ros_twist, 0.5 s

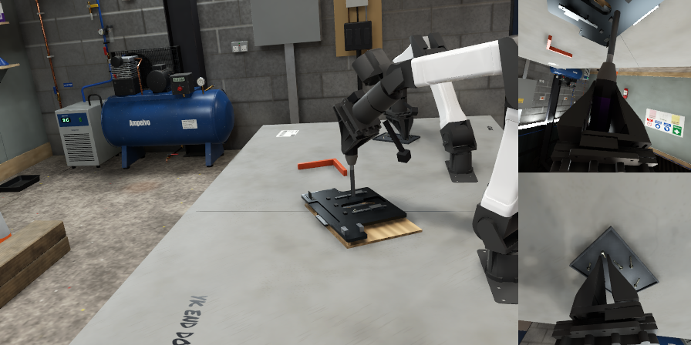R 204 -647 16, 0 0 -100, 88 48 0, 9. L 359 59 190, 61 -50 -61, 64 77 0, 31. Camera 276 1222 540, 25 -91 -32, -97 -23 -10

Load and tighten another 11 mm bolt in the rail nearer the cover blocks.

right_twist: {linear: {x: 0.001, y: 0.001, z: -0.001}, angular: {x: 0.01, y: -0.01, z: 0.00}}
right_gripper: {position: 0.000}
left_twist: {linear: {x: 0.000, y: 0.000, z: 0.000}, angular: {x: 0.00, y: 0.00, z: 0.00}}
left_gripper: {position: 0.021}
